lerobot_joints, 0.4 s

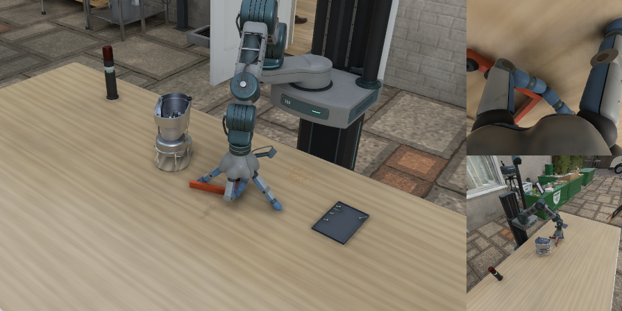R joints 37 -62 49 92 0 38 14, 580 80 -4, 0 0 -100, 98 19 0, 0, tips 0 -9 128, 122 0 140, 0 8 127, -123 0 139. Torso joints 564. Base. Camera 1530 742 888, -68 -49 -54, -60 80 3
{"j1.pos": 37.5, "j2.pos": -62.3, "j3.pos": 49.2, "j4.pos": 92.5, "j5.pos": -0.2, "j6.pos": 38.2, "j7.pos": 14.3, "grip.pos": 0, "thumb_x.pos": 0.0, "thumb_y.pos": -9.4, "thumb_z.pos": 128.0, "index_x.pos": 122.2, "index_y.pos": 0.0, "index_z.pos": 139.9, "middle_x.pos": 0.0, "middle_y.pos": 8.4, "middle_z.pos": 127.3, "ring_x.pos": -122.8, "ring_y.pos": 0.0, "ring_z.pos": 139.3, "t1.pos": 563.8, "forward.pos": 0.0, "left.pos": 0.0, "turn_left.pos": 0.0}

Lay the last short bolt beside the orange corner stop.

{"j1.pos": 37.9, "j2.pos": -63.0, "j3.pos": 49.8, "j4.pos": 93.7, "j5.pos": -0.1, "j6.pos": 36.5, "j7.pos": 14.5, "grip.pos": 0, "thumb_x.pos": 0.0, "thumb_y.pos": -8.6, "thumb_z.pos": 127.3, "index_x.pos": 120.8, "index_y.pos": 0.0, "index_z.pos": 141.0, "middle_x.pos": 0.0, "middle_y.pos": 6.5, "middle_z.pos": 126.0, "ring_x.pos": -120.6, "ring_y.pos": 0.0, "ring_z.pos": 141.2, "t1.pos": 563.2, "forward.pos": 0.0, "left.pos": 0.0, "turn_left.pos": 0.0}
